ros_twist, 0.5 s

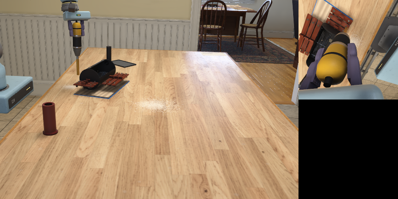R 470 -63 257, 13 -25 -96, -85 -52 2, 36. Base. Camera 832 -1459 488, -3 94 -34, 100 4 3

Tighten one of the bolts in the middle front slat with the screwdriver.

twist: {linear: {x: 0.002, y: 0.019, z: -0.045}, angular: {x: -0.12, y: -0.03, z: 0.03}}
gripper: {position: 0.000}
cmd_vel: {linear: {x: 0.000, y: 0.000}, angular: {z: 0.000}}
